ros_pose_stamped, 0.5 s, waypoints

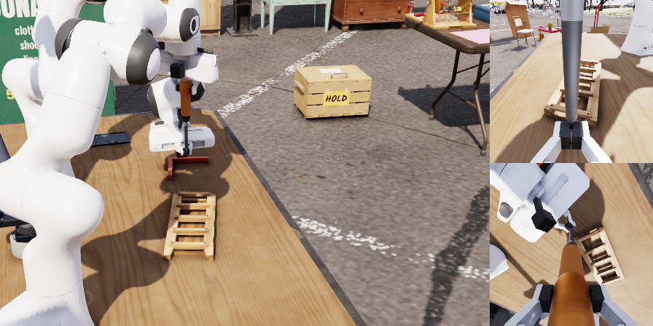R 455 230 326, 0 0 -100, 72 -69 0, 34. L 455 241 123, 0 -99 -14, -100 0 1, 1. Camera 111 -1511 940, 26 86 -43, 96 -28 2
right_pose: {position: {x: 0.4551, y: 0.2301, z: 0.3258}, orientation: {x: -0.919, y: -0.393, z: -0.001, w: 0.002}}
right_gripper: {position: 0.0344}
left_pose: {position: {x: 0.4546, y: 0.2410, z: 0.1233}, orientation: {x: 0.537, y: -0.533, z: 0.462, w: 0.464}}
left_gripper: {position: 0.0011}

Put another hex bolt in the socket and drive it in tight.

right_pose: {position: {x: 0.4546, y: 0.2304, z: 0.3247}, orientation: {x: -0.965, y: -0.264, z: -0.003, w: 0.000}}
right_gripper: {position: 0.0000}
left_pose: {position: {x: 0.4546, y: 0.2411, z: 0.1243}, orientation: {x: 0.536, y: -0.532, z: 0.462, w: 0.464}}
left_gripper: {position: 0.0004}
